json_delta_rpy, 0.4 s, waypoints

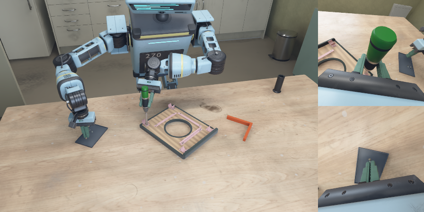R 545 -453 42, 0 0 -100, -13 -99 0, 2. L 521 -161 160, 76 -35 -55, -42 -91 0, 31. Base. Camera 1480 -264 876, -79 14 -60, 18 98 -1

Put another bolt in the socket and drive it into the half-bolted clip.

{"right": {"position": {"x": 7.7, "y": 34.2, "z": 20.5}, "rotation": {"roll": 3.6, "pitch": 3.2, "yaw": -24.9}, "grip": 0.00}, "left": {"position": {"x": 0.8, "y": 0.0, "z": -7.3}, "rotation": {"roll": -0.2, "pitch": 0.3, "yaw": 0.0}, "grip": 0.00}, "base": {"forward": 0.3, "left": 0.0, "turn_left": 0.0}}
